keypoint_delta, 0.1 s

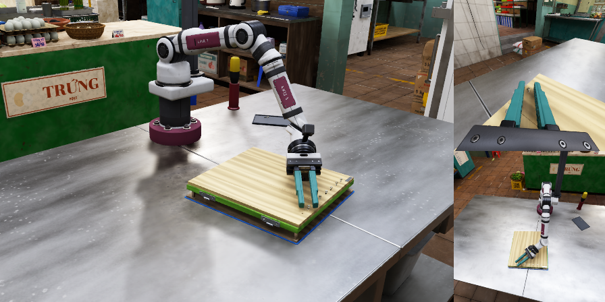R 192 499 881, -3 34 -94, -100 4 4, 18. Camera 559, 1 40 92, 100 -2 0

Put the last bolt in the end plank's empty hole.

R500500500504499499495499500
